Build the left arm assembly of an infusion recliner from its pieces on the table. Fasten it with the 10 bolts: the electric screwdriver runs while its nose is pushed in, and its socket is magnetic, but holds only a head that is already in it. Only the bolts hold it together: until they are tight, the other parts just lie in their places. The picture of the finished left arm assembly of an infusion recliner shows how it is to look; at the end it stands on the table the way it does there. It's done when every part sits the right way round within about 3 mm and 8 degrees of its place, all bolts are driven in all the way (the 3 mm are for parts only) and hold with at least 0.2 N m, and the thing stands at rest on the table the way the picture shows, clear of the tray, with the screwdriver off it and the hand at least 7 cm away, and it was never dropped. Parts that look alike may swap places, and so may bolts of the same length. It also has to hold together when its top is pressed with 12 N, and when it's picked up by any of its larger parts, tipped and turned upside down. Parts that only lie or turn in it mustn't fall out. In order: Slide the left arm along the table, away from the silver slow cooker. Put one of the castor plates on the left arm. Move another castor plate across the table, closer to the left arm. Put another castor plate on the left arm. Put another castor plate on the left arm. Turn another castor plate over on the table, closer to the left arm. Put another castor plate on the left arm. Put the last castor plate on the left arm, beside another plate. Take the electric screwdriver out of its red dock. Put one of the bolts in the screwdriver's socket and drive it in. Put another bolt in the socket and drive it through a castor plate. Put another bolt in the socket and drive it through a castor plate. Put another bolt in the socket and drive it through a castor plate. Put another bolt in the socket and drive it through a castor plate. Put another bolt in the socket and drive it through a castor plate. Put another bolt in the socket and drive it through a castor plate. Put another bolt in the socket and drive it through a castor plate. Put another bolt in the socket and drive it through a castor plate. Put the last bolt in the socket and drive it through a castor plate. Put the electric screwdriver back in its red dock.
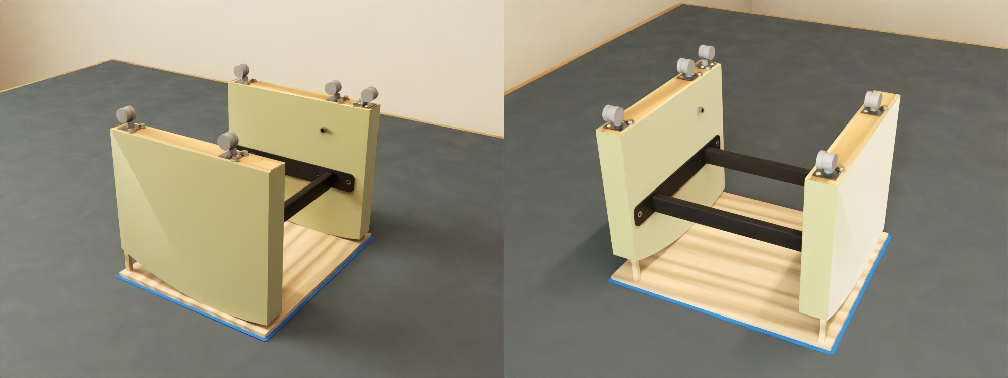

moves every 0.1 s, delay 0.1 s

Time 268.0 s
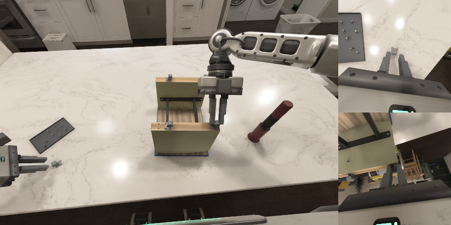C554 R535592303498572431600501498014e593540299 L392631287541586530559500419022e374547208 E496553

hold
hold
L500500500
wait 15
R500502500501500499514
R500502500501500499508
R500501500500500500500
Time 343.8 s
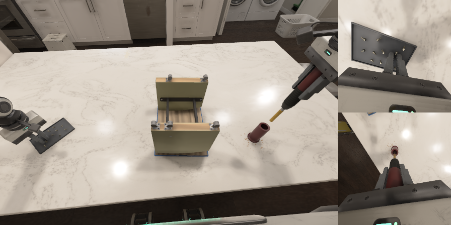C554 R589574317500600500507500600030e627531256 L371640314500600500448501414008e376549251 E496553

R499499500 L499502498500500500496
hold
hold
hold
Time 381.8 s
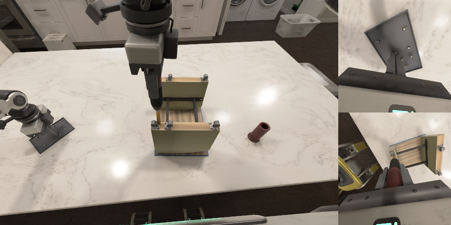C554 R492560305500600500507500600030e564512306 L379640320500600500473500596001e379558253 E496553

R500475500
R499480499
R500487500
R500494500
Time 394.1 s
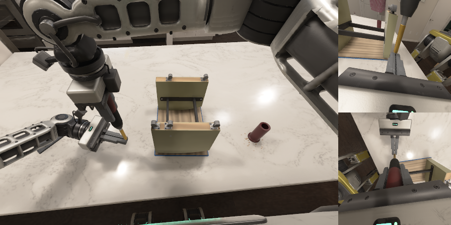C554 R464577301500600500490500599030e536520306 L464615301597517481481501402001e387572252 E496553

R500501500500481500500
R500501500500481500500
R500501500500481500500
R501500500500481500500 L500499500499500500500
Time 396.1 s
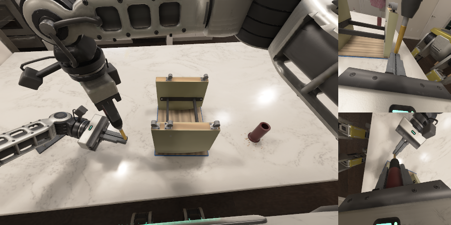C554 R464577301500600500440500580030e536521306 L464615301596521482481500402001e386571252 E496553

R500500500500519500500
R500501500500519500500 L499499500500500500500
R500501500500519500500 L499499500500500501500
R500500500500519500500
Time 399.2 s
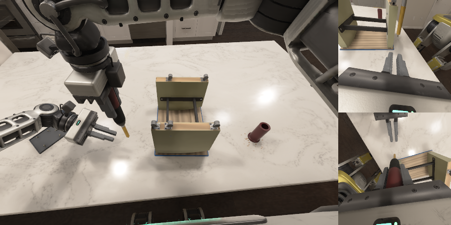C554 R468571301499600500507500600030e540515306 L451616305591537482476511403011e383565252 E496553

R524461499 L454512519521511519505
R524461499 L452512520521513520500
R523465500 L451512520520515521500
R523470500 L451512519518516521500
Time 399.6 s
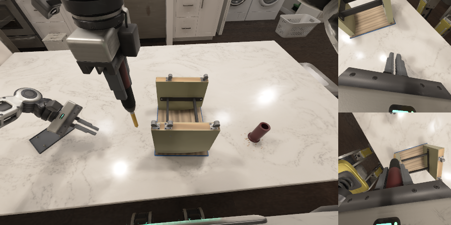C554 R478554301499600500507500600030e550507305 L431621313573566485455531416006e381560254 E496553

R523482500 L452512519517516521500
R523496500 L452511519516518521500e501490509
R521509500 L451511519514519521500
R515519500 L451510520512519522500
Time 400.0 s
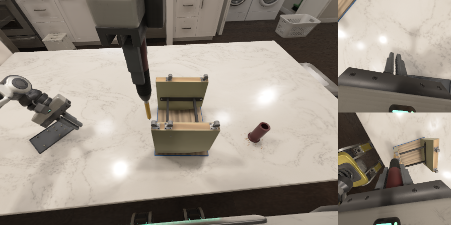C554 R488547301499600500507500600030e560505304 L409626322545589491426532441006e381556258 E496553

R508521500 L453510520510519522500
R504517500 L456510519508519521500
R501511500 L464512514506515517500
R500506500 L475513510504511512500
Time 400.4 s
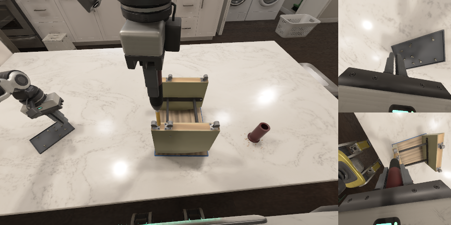C554 R493555301500600500507500600030e565509305 L388631330513599497406511469006e383555263 E496553

R500502500 L486512506502506507500
R500501500 L495510502501502503500
L499506500
L500503500
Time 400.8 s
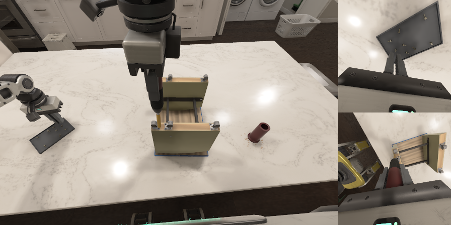C554 R493557301500600500507500600030e565510306 L380636333501600500402501480006e386557265 E496553

hold
hold
hold
hold
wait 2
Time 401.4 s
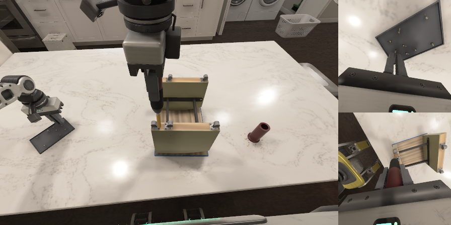C554 R493558301500600500507500600030e565510306 L380637333500600500402501479006e386557265 E496553

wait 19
R499500499 L500501500
R499501499 L500503500
R499503500 L500505500
R499503500 L500505501
R500503500 L500505501
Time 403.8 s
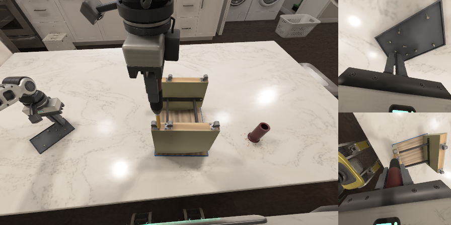C554 R493559301500600500507500600030e565511306 L380638333500600500402501480006e386558266 E496553

R500504500 L500504500
R500505500 L500503500
R500505500 L500502500
L500502500
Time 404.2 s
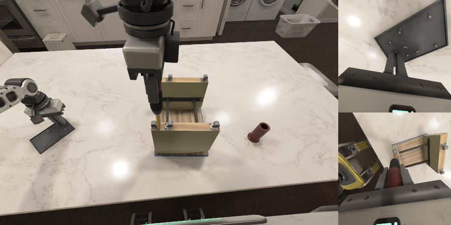C554 R493559301500600500507500600030e564511306 L380640334500600500402501479006e387559266 E496553

L500502500
hold
L500501500
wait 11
L500501500500501500493
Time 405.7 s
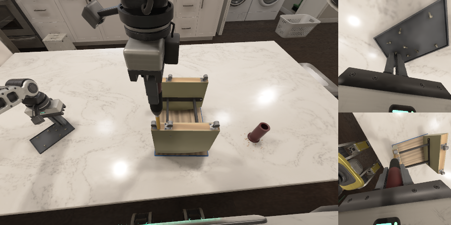C554 R492560301499600500507500600030e565512306 L380640334500600500402500479006e387559267 E496553

R500503500
R500504500 L500501500500500500500
R500504500
R500504500
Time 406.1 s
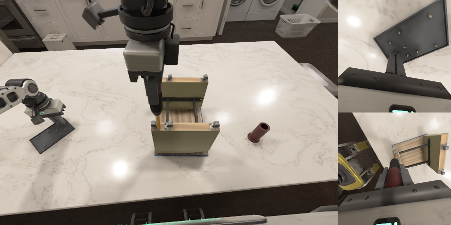C554 R492560301499600500507500600030e564512306 L380640334500600500402500480001e387559267 E496553

hold
R500504500
hold
R500504500
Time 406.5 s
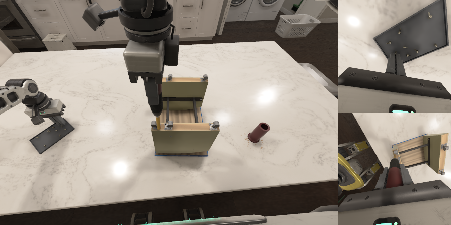C554 R492561301499600500507500600030e564512306 L380640334500600500402500480001e387559267 E496553

hold
R500504500
hold
R500505500
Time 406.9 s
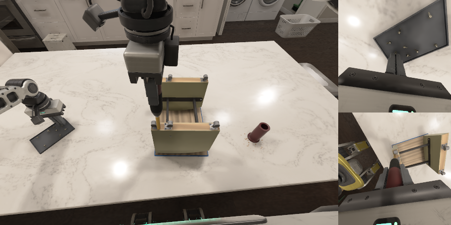C554 R492561301500600500507500600030e564512306 L380640334500600500402500480001e387559267 E496553

hold
hold
R500504500
R500505500
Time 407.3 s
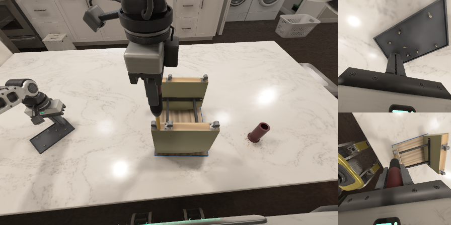C554 R492561301500600500507500600030e564512306 L380640334500600500402500480001e387559267 E496553

hold
hold
R500505500
hold
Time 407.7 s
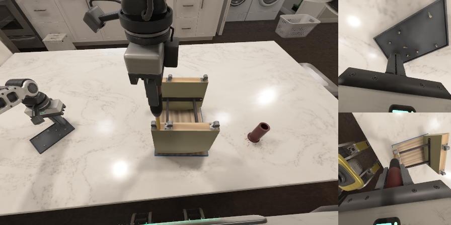C554 R492561301500600500507500600030e564512306 L380640334500600500402500480001e387559267 E496553

R500505500
hold
R500505500
hold
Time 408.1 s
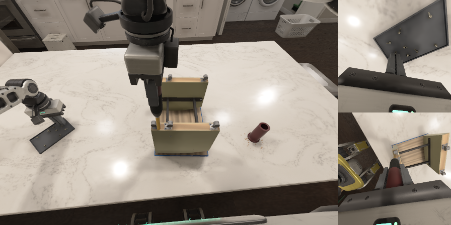C554 R492561301500600500507500600030e564512306 L380640334500600500402500480001e387559267 E496553

hold
hold
hold
hold
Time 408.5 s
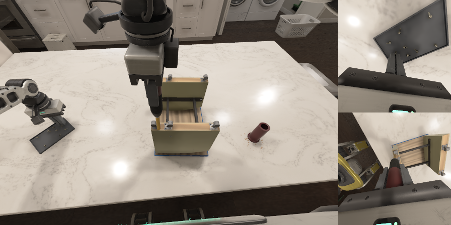C554 R492562301500600500506500600030e564512306 L380640334500600500402500480001e387559267 E496553

hold
hold
hold
hold
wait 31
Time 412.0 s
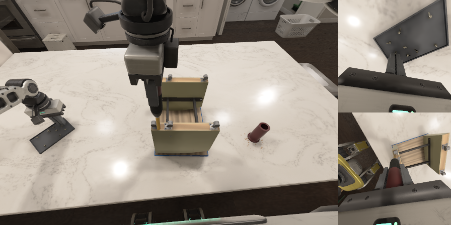C554 R492562301500600500507500600030e564512306 L380640334500600500402500480001e387559267 E496553

hold
hold
hold
hold
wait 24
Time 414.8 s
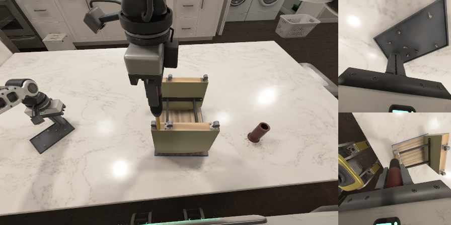C554 R492562301500600500507500600030e564512306 L380640334500600500402500480001e387559267 E496553

hold
L500500500
R501501500 L500497500
R501496500 L501494500500499499500
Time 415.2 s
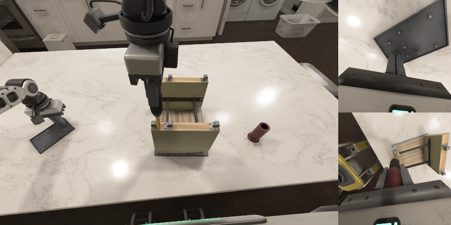C554 R492562301500600500507500600030e564512306 L380640334500600500402500480001e387559267 E496553

R500488500 L507489498499497496500
R499481499 L516487494498494493500
R495477494 L527488489496489487500e493494493
R490481487 L537491485494485482500
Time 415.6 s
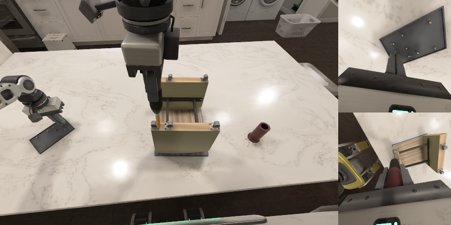C554 R492557301500600500507500600030e564510305 L384636332506600499403505475001e385557264 E496553

R483488478 L543492483492482480500
R477495471 L547493481490481478500
R474503473 L547494480488481477500
R474511482 L548493481486482478500
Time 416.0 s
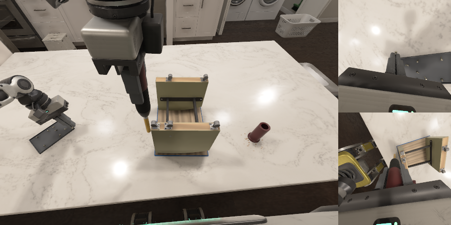C554 R485551292500600500507500600030e556505304 L402632325535593493418527450001e383557260 E496553

R476520498 L548492481484483478500
R477528511 L547491481483484478500
R478532519500500500500 L547491481482486479500e502509494
R479534523 L546491481481487479500
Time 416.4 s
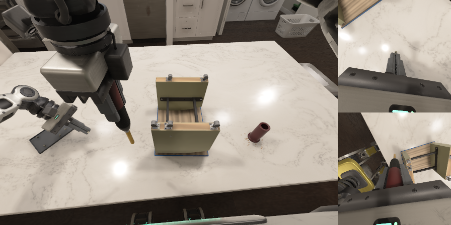C554 R474560290500600500507500600030e545508305 L423628316566574487446535424001e383562256 E496553

R481532523 L546491481480488479500
R484528521 L545491481479490480500
R488520515 L543490483478492481500
R493512508 L541490484479493482500
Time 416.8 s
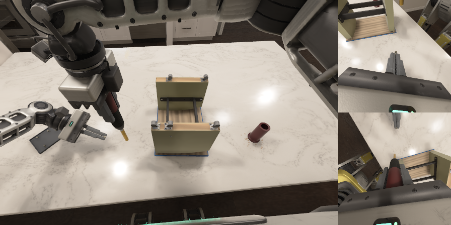C554 R466574299500600500507500600030e538517306 L443624308588544482470522407001e385568254 E496553

R497506503 L536490486483495486500
L530491490488497490500e504508498
R500500500 L521492494494498494500
L514494496
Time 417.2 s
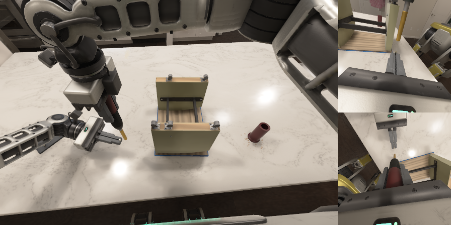C554 R464578301500600500507500600030e536519306 L459620302596519481481501402001e388573252 E496553

L508496498
L504498499500500500500
L502499500
hold
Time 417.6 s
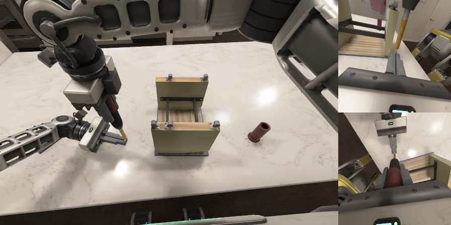C554 R464577301500600500507500600030e536519306 L463617301597517482482500402001e388574252 E496553

hold
L500499500
hold
hold
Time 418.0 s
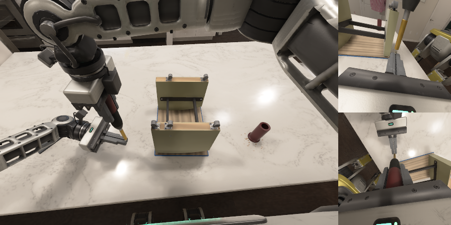C554 R464577301500600500507500600030e536519306 L464617301597517482481500402001e388574252 E496553

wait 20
L500499500
L501497500
L501496500
L500496500
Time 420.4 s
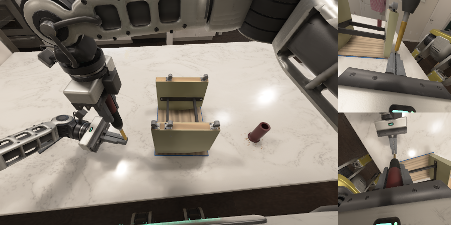C554 R464577301500600500507500600030e536519306 L464616301597517482481500402001e388573252 E496553

L500497500
L501498500
R500500500500494500500 L501498500
R500500500500485500500 L501498500
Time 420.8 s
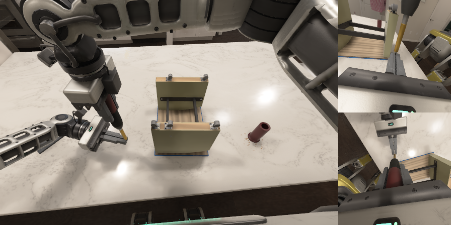C554 R464577301500600500506500600030e536519306 L464615301597517482481500402001e387573252 E496553

R500500500500481500500
R500501500500481500500
R500501500500481500500
R500501500500481500500
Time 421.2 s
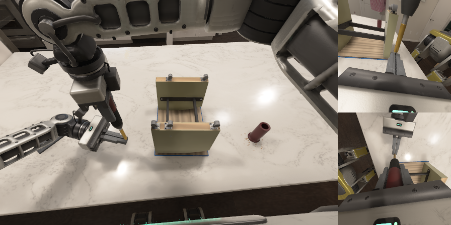C554 R464577301500600500478500598030e536519306 L464615301597517482481500402001e387573252 E496553

R500501500500481500500
R501501499500481500500
R501501499500481500500
R500500500500481500500
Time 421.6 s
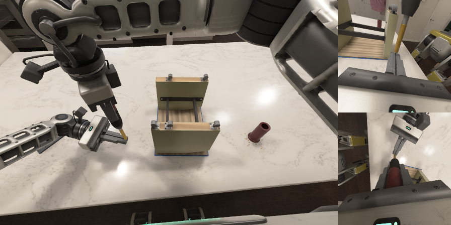C554 R464577301500600500450500587030e536520306 L464615301597517482482500402001e387573252 E496553

R500500500500481500500 L500499500500500500500
R500501500500481500500 L500499500500500501500
R500501500500481500500
R500500500500481500500
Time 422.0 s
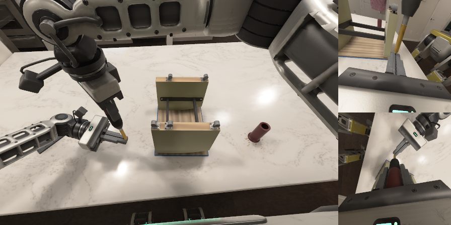C554 R464577301500600500427500568030e536521306 L464615301597518482482500402001e387572252 E496553

R500501499500481500500 L499499500500501500500
R500501499500482500500 L499499500500501501500
R500500500500494500500 L500500500500500501500
R500500500500510500500
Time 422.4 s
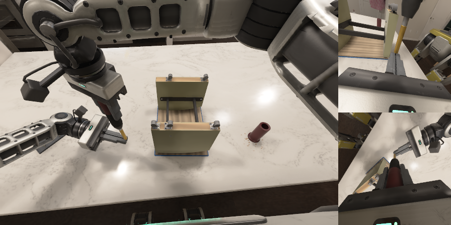C554 R464577301500600500412500547030e536522306 L464615301596519481481500402001e387572252 E496553

R500500500500518500500 L500500500500500501500
R500499500500520500500
R500499500500520500500
R500499500500519500500 L500499500500500501500
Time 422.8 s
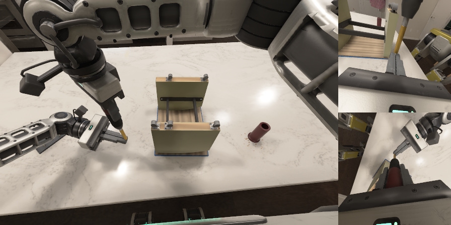C554 R464577301500600500427500569030e536522306 L464615301596520481481500402001e387572252 E496553

R500499500500519500500
R500499500500519500500 L499500500501500501500
R500500500500519500500
R500500500500519500500
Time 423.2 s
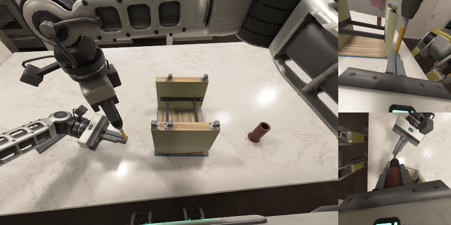C554 R464577301500600500450500587030e536521306 L464615301596522481481500402001e386571252 E496553

R500499500500519500500 L500499500500499501500
R500499500500519500500e500494499
R500499499500519500500 L500500499500500501500
R500500499500519500500
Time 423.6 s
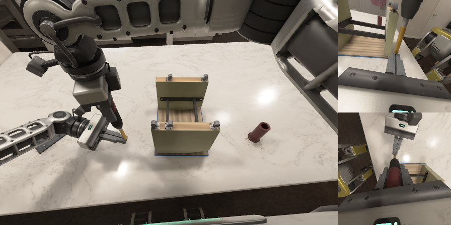C554 R464577301500600500478500597030e536520306 L464615301596523482482500402001e386571251 E496553

R500499500500519500500 L499500500
R500499500500518500500
R500499500500512500500
R501499500500505500500
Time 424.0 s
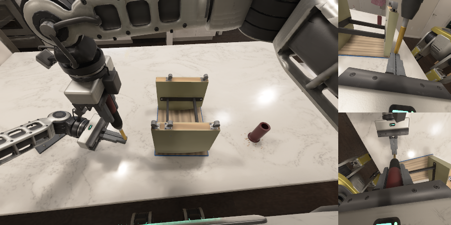C554 R464577301500600500505500600030e536518305 L464615301595524482481500402001e386570251 E496553

hold
hold
R500499500500500499500
hold
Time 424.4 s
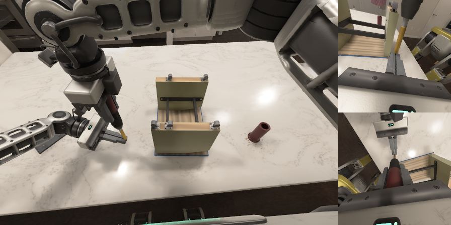C554 R464577301499600500507500600030e536518306 L464615301595524482481500402001e386570251 E496553

L500500500
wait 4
L500500500500500501515
L500500500500500501510
hold
